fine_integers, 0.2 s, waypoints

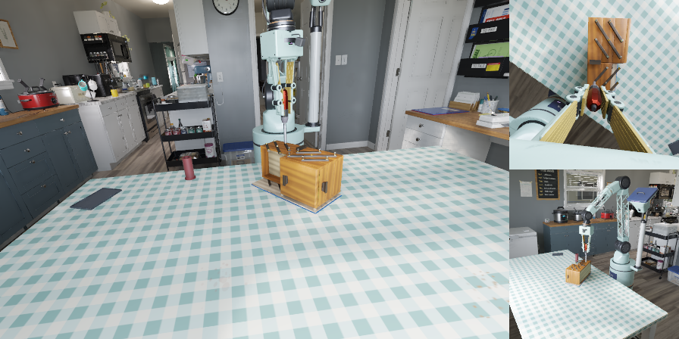R 460 -62 288, 1 2 -100, 50 -87 -2, 27. Base. Camera 1327 -249 430, -92 7 -39, 10 99 -6
46031,-6157,28822,-30151,-8099,-199,2704,0,0,0

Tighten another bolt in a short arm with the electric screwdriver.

46028,-6147,28560,-30182,-8110,-238,49,0,1,0
